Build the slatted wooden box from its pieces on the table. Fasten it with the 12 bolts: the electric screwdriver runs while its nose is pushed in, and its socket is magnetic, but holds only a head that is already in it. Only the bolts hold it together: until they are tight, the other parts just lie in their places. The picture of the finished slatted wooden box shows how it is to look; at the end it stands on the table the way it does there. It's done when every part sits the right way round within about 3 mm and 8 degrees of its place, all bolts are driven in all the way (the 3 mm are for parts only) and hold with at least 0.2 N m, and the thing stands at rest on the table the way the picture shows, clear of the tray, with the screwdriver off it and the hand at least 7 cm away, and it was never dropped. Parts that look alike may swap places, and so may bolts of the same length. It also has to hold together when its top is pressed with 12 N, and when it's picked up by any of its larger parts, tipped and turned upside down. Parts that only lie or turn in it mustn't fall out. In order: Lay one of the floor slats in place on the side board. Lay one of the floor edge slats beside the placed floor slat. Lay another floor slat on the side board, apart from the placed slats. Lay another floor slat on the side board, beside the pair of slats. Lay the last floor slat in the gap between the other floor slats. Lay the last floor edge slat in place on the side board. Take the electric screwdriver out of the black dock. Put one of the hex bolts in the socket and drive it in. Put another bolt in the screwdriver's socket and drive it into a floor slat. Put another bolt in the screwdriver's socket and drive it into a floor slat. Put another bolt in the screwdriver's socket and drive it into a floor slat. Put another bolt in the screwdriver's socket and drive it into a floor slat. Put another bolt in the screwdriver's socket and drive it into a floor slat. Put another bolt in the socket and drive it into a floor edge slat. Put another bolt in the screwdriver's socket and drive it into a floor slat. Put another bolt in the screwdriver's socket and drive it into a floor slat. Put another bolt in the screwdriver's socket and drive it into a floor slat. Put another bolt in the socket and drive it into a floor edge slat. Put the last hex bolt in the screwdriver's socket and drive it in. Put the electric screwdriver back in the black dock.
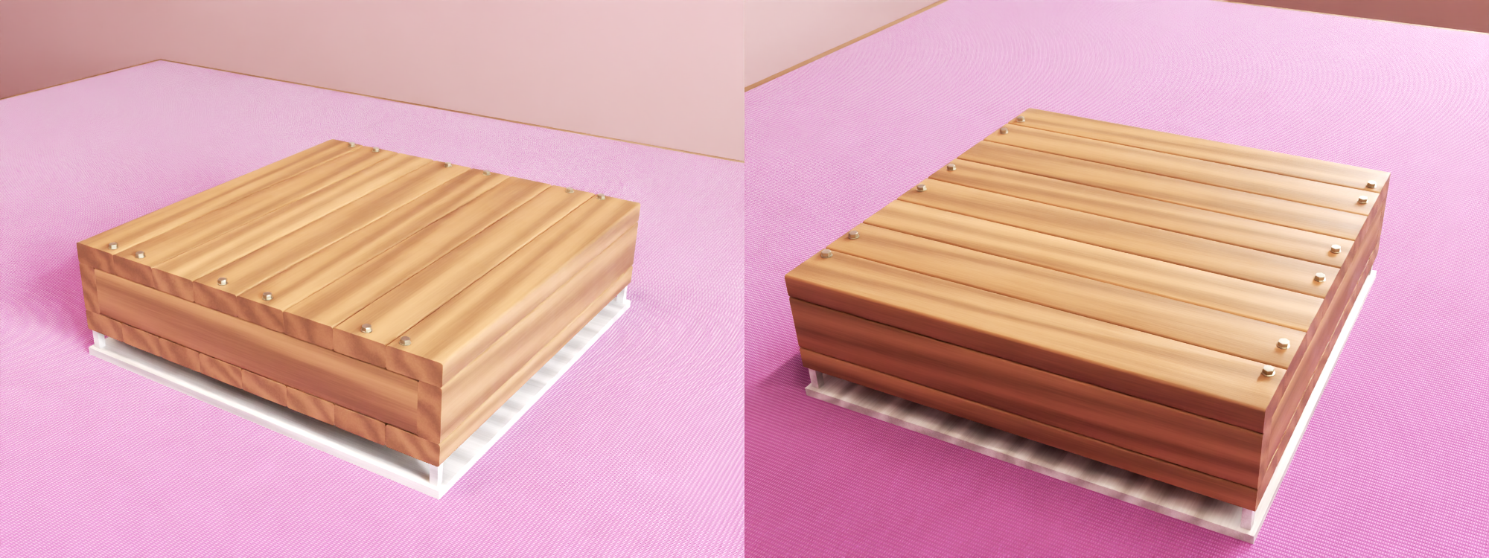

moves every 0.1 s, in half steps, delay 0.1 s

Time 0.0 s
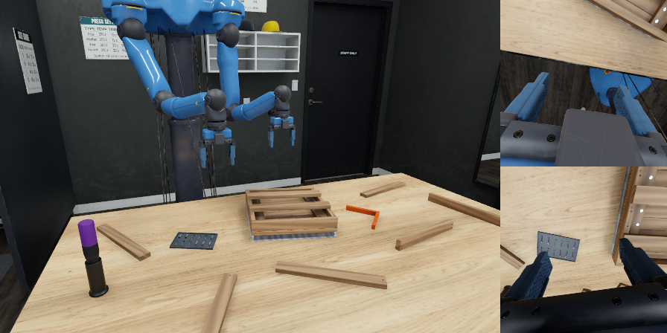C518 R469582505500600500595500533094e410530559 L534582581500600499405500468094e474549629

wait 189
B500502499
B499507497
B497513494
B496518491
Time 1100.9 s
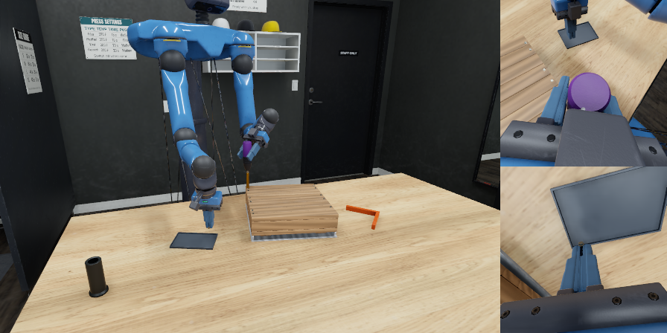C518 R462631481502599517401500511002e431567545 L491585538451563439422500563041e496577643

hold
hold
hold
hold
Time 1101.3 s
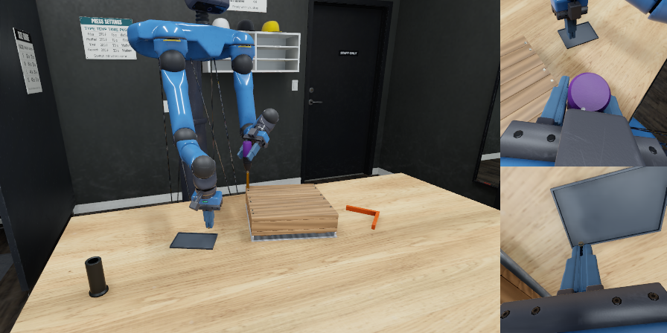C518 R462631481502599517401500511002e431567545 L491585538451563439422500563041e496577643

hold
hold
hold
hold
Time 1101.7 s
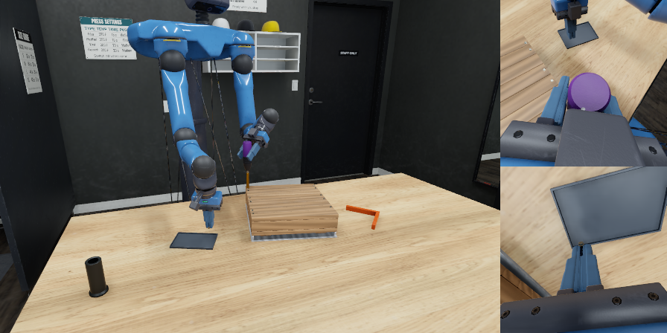C518 R462631481502599517401500511002e431567545 L491585538451563439422500563041e496577643

hold
hold
hold
hold
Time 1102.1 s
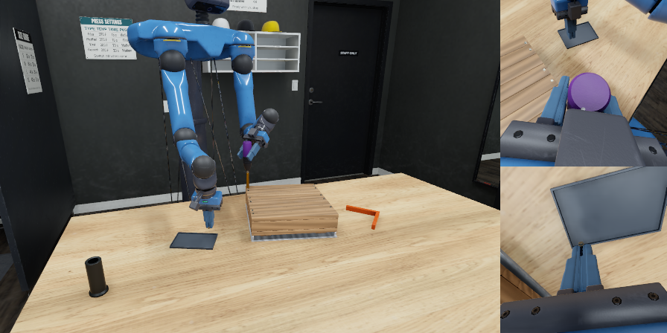C518 R462631481502599517401500511002e431567545 L491585538451563439422500563041e496577643

hold
hold
hold
hold
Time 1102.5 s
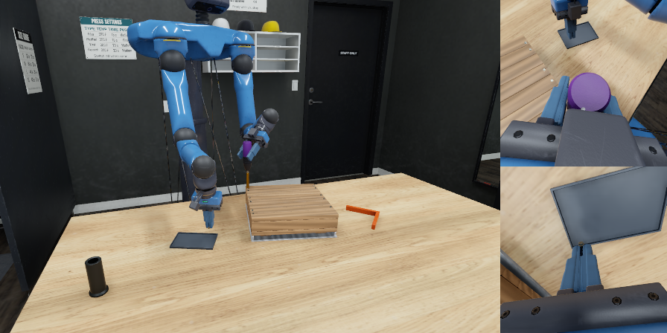C518 R462631481502599517401500511002e431567545 L491585538451563439422500563041e496577643

hold
hold
hold
hold
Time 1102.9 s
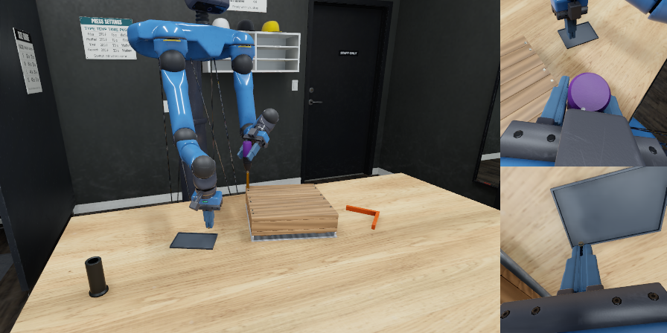C518 R462631481502599517401500511002e431567545 L491585538451563439422500563041e496577643

hold
hold
L502506501
hold
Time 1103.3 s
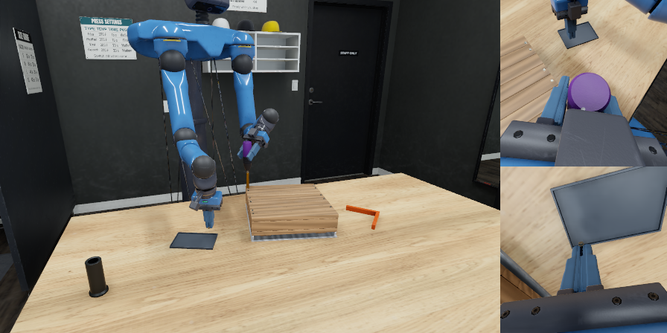C518 R462631481502599517401500511002e431567545 L491585538451563439422500563041e496577643

hold
L499508502
hold
L499508502
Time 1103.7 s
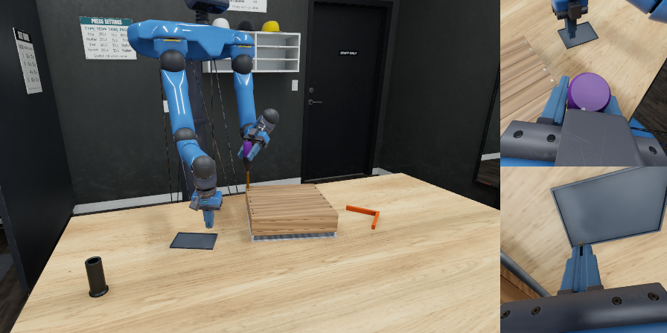C518 R462631481502599517401500511002e431567545 L491585538451563439422500563041e496577643

hold
hold
L499508502
hold
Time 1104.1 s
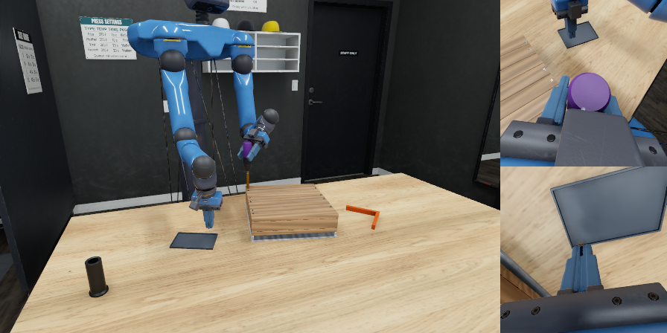C518 R462631481502599517401500511002e431567545 L491585538451563439422500563041e496577643

L499508502
hold
L499508502
hold
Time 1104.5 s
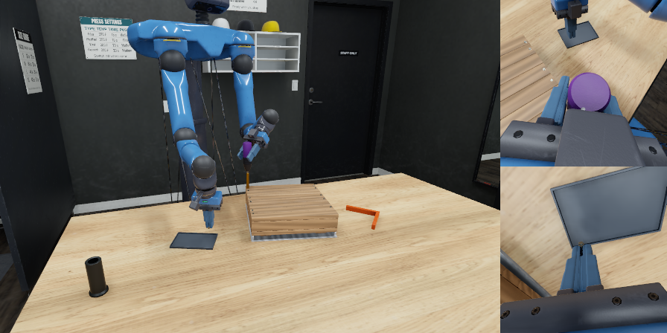C518 R462631481502599517401500511002e431567545 L491585538452563439422500562041e495577644

hold
hold
hold
hold
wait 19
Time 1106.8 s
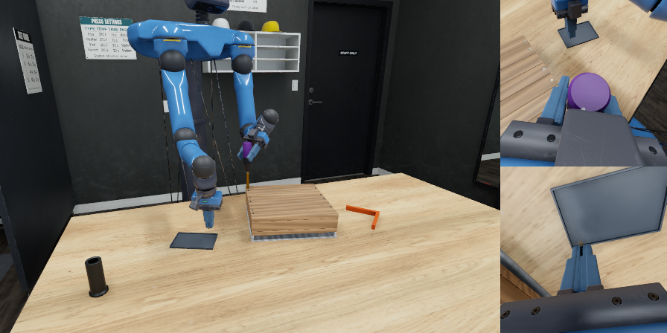C518 R462631481502599517401500511002e431567545 L491585538451563439422500563041e495577644

hold
hold
hold
hold
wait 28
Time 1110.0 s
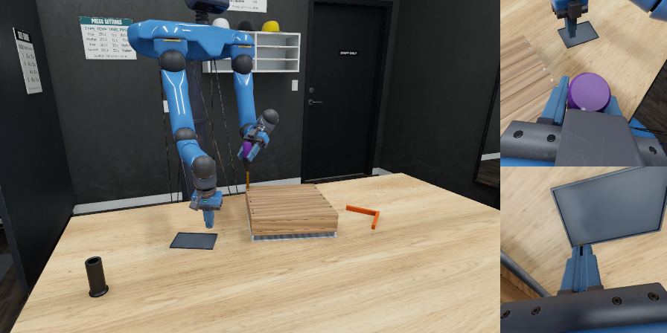C518 R462631481502599517401500511002e431567545 L491585538451563439422500563041e495577644

hold
hold
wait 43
L499504502
L500502503
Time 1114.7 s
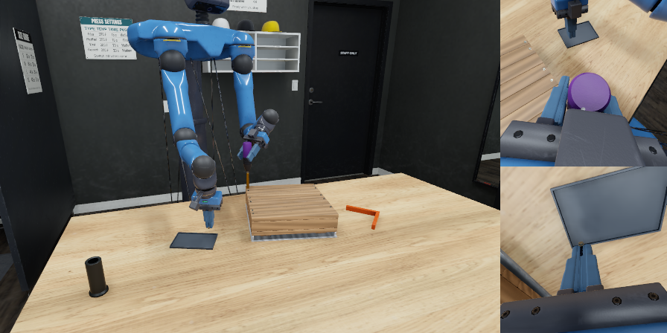C518 R462631481502599517401500511002e431567545 L491585538451563439422500563041e495577643

L500494503
L499486502
R500498500 L499472502
L499454502
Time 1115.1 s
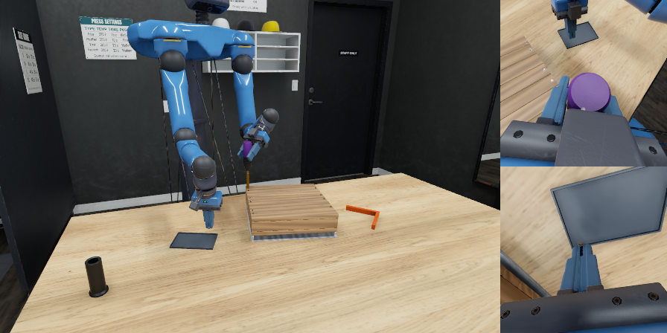C518 R463631481502599517401500511002e431567545 L491582538451563440422500563041e496577642

L502448501
L500450503
L500458503
L500468500
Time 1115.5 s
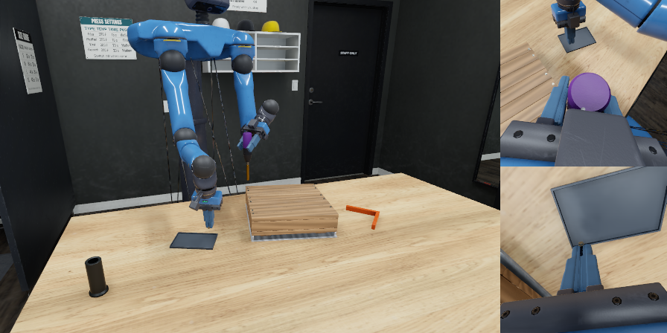C518 R462631481502599517401500511002e431567545 L491573538451563440422500563041e497576638

L500480500
hold
hold
hold
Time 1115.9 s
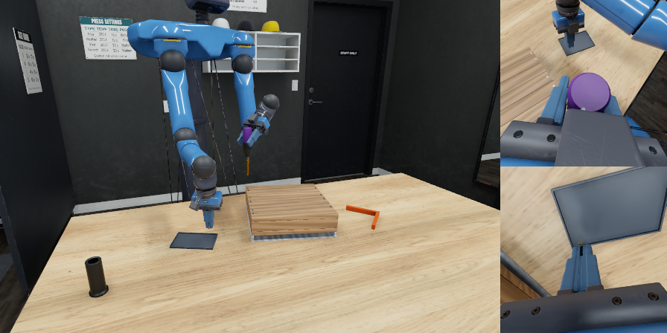C518 R462631481502599517401500511002e431567545 L491570538451563440422500563041e498575637

hold
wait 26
B502505496
B508516486
B515530475
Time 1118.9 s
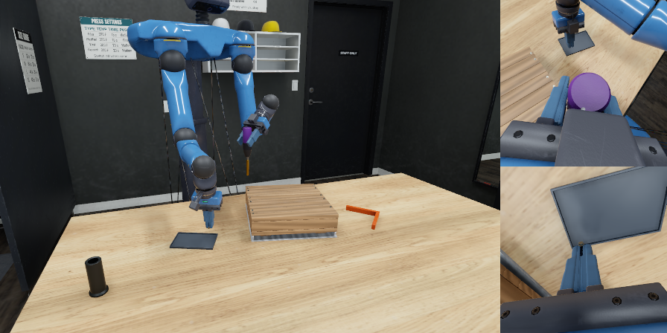C518 R462631481502599517401500512002e432567546 L491570538451564440423500563041e501575637

B520540466
L513498506499500502500 B522545462
B522543463
B518535470
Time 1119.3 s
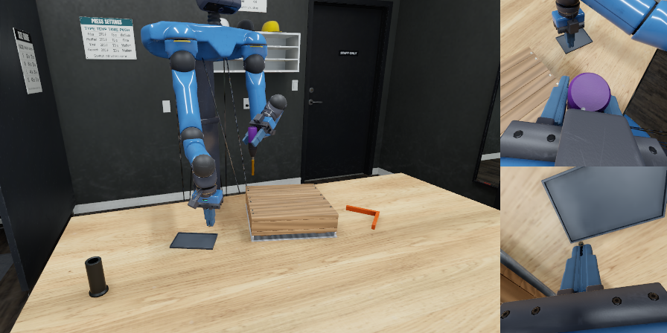C518 R464631486503599516402500522002e441567554 L500570540445563446430500571041e519575637

B511522480
hold
hold
hold
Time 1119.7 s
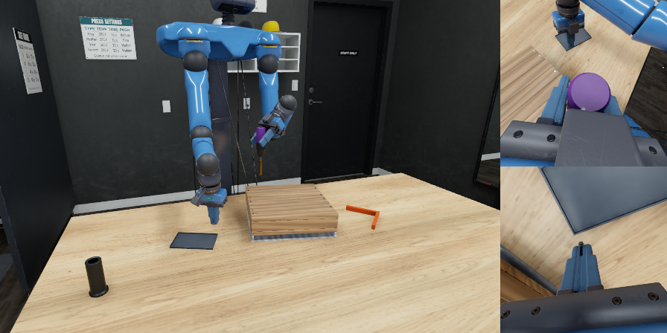C518 R465631487504599516404500527002e444567555 L503570539442563448433499575041e525575636

hold
hold
hold
hold
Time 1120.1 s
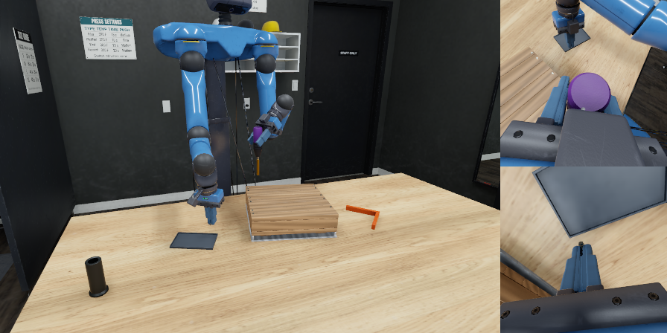C518 R464631487504599516404500527002e444567556 L502570539442563448433500574041e525575636

hold
hold
hold
hold
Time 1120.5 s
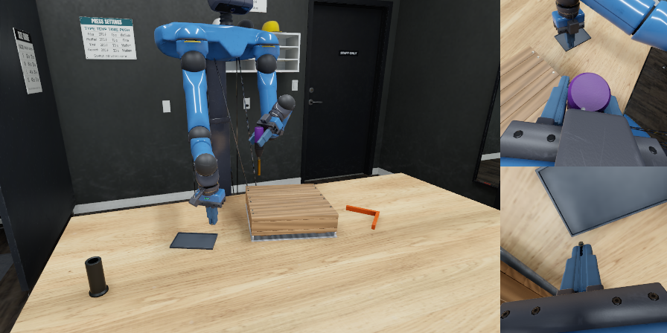C518 R464631487505599516404500527002e444567556 L502570539442563448433500574041e525575636

hold
hold
hold
hold
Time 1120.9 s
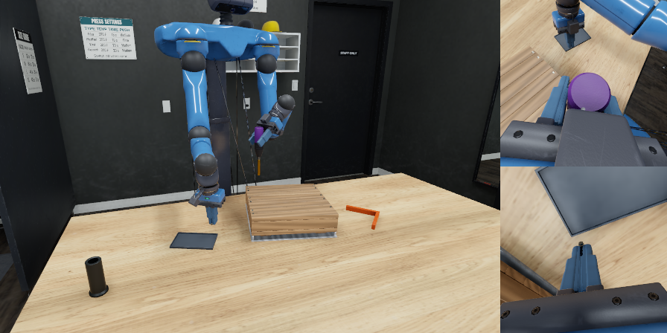C518 R465631487504599516404500527002e444567556 L503570539442563448433500574041e525575636

hold
hold
hold
hold
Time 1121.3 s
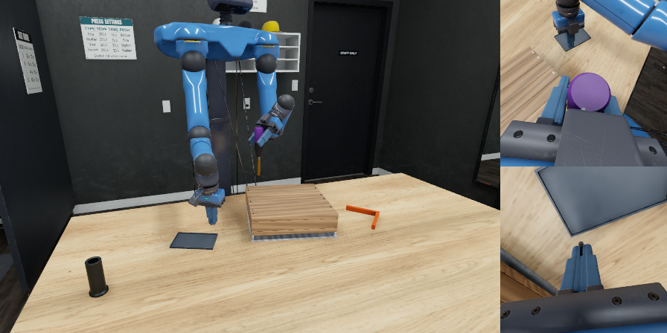C518 R465631487504599516404500527002e444567556 L502570539442563448433500574041e525575636

hold
hold
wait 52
R504496501497500500500 L505496497
R513490503494498501500 L514494488500498500500
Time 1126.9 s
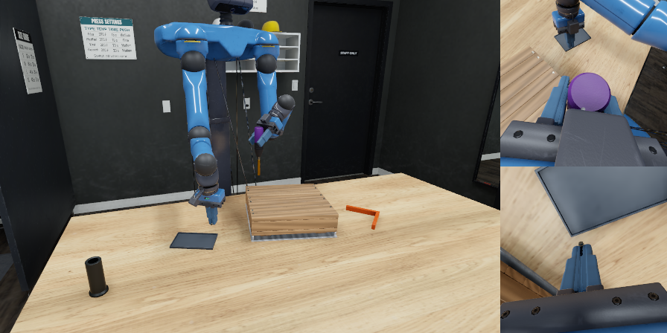C518 R465631487504599516404500527002e444567556 L503570539442563448433500574041e525575636

R527482504486496502500 L528490474500496500500
R546470506476496501500 L548484456500494500500
R562460512468494502500 L562478442500492500500
R577454513461492504500 L569476433500490500500
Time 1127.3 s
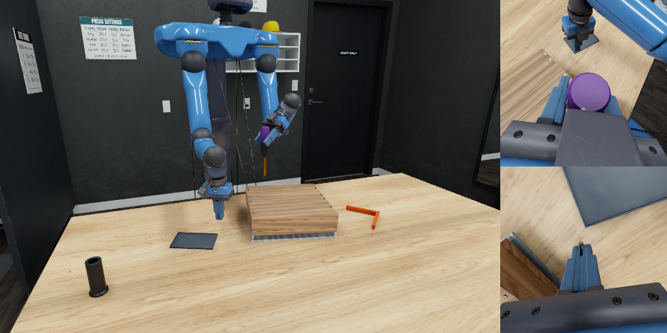C518 R474624489503600499403503523002e446572565 L512567529444563446430499572041e529571627

R587454516456492503500 L575474429500488500500
R591454517453492504500 L579472427498488499500
R594456517453492504500 L579470427498488499500
R599458518453490504500 L580470429501488498500
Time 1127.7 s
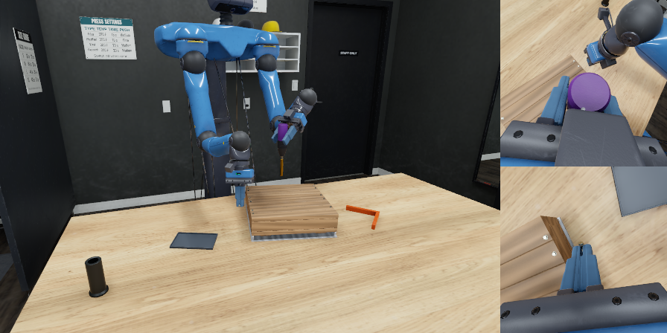C518 R494614492500594465401506515002e450576578 L529562513449563442425499566041e537561614

R600462516451490504500 L578474432501488498500
R598466512451490504500 L569480437498490499500
R598468512451490504500 L554488449498490499500
R598472515451490504500 L537498463
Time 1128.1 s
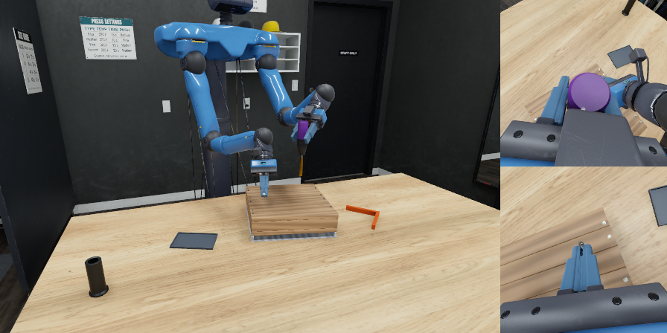C518 R516607495500574433400506506002e456576585 L544558499453563438420499560041e544550604

R597476519449490503500 L521506481498496499500
R598480522449490503500 L508508493
R595484522453490504500 L500506500
R586488520458492505500
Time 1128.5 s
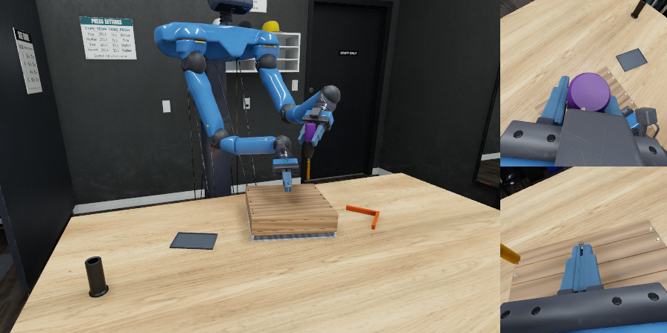C518 R538602499504545411400503497002e464574588 L547560496455563437419500559041e545548603

R569494517465494502500
R545496511476494501500 L499498502
R525498504489496501500
hold
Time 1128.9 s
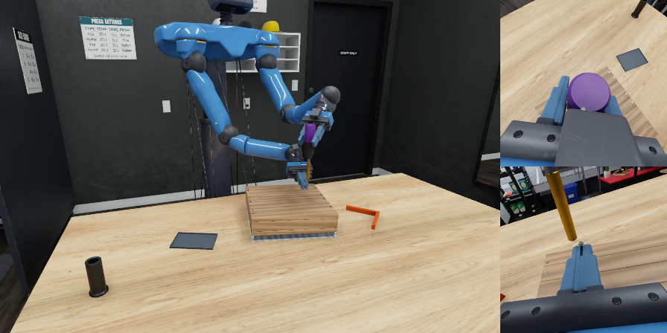C518 R550602501507527404400500492002e473571588 L547560496455563437419500559041e545548603

R499496502
hold
hold
hold
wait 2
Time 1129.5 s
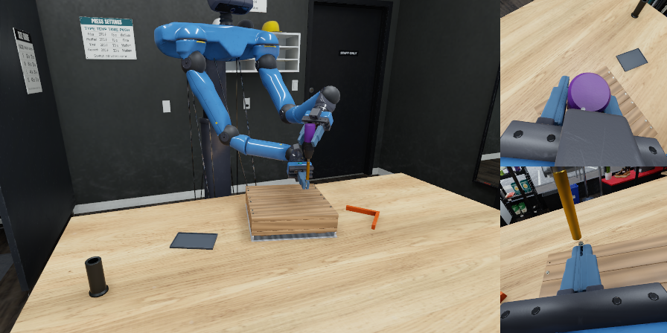C518 R549602501507527404400500492002e472571588 L547560496455563437419500559041e545548603

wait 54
L499498502
L497502503
L495504503
L496504502
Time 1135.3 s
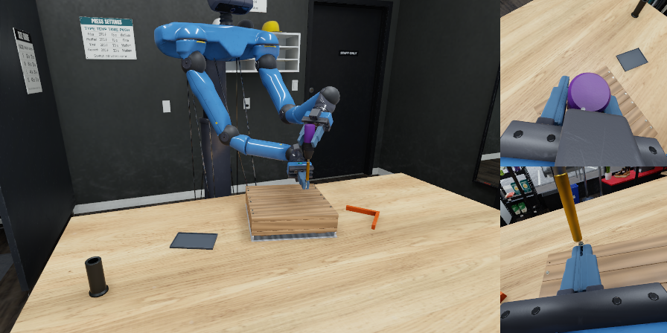C518 R549602501507527404400500492002e472571588 L546561496455563437419500559041e545549604

L499504502
hold
L500500500500494500500
L503500500500484500500
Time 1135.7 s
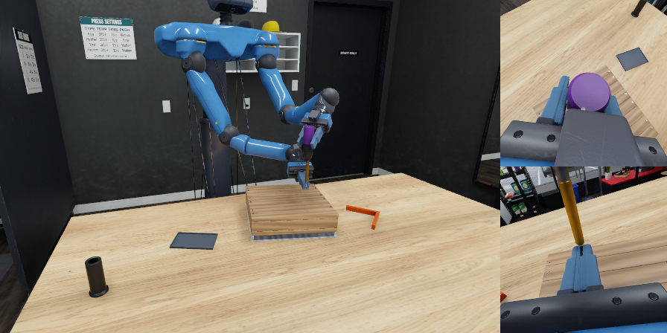C518 R549602501507527404400500492002e472571588 L546562496457563436417500556041e544549604

L503500500500476500500
R500498500498500499500 L503498500500474500500
L501498498500480500500
L500498500500490500500
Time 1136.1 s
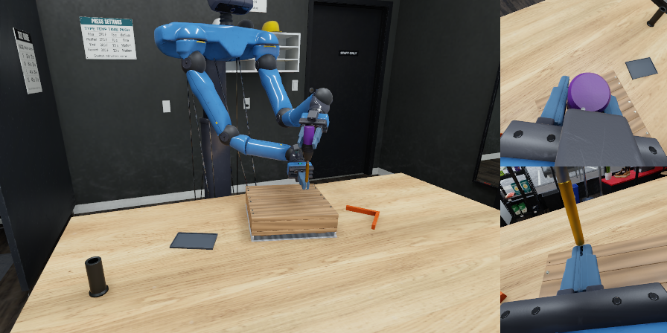C518 R549602501507527404400500493002e473571587 L547562496468563430409500541041e541554607

hold
R500498503
hold
hold
